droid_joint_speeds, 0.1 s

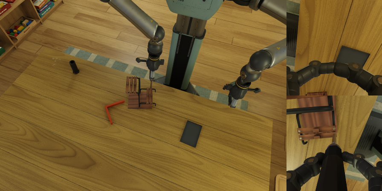R joints 104 18 -127 120 -58 -5 -14, 404 -100 208, 2 -4 -100, -94 -35 -1, 21, tips 0 -21 144, 23 78 145, 0 17 145, -23 77 145. L joints 91 64 -99 113 -82 -3 -31, 455 344 261, -1 0 -100, 98 19 -1, 0, tips 0 7 128, 23 -88 141, 0 -4 130, -23 -80 144. Torso joints 862. Base. Camera 1106 123 1143, -50 -20 -85, -37 93 0

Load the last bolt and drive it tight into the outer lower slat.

[-0.04, -0.01, -0.02, -0.03, 0.02, -0.03, -0.02, 0.95, 0.000, 0.000, 0.000, 0.000, 0.000, 0.000, 0.000, 0.000, 0.000, 0.000, 0.000, 0.000, 0.00, 0.00, 0.00, 0.00, 0.00, 0.00, 0.00, 1.00, 0.000, 0.000, 0.000, 0.000, 0.000, 0.000, 0.000, 0.000, 0.000, 0.000, 0.000, 0.000, 0.000, 0.000, 0.000, 0.00]
